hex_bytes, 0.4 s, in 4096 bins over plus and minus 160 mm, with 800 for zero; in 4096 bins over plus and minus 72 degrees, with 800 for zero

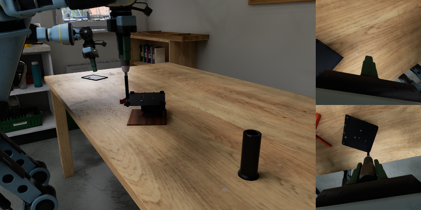R -110 113 866, 1 100 1, 49 0 -87, 35. L -366 274 1511, 20 94 -28, -12 -26 -96, 0. Base. Camera 356, -1 31 95, 100 2 0

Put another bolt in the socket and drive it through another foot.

800800800800800800FFF55845D6F5904744719FF0800800800
